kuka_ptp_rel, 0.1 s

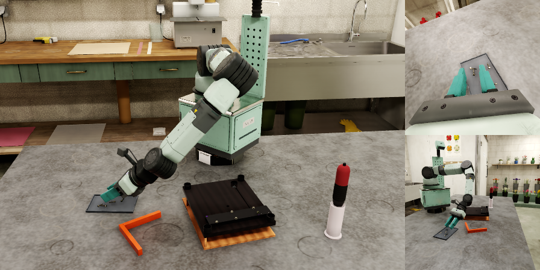R joints -51 79 -44 97 -20 25 -60, 519 -38 57, 29 -75 -60, -92 -39 4, 32. Camera 1141 840 712, -71 -58 -40, -63 78 0

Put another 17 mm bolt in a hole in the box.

PTP_REL {A1 0.46, A2 1.05, A3 -0.14, A4 -0.86, A5 0.31, A6 0.11, A7 0.79}
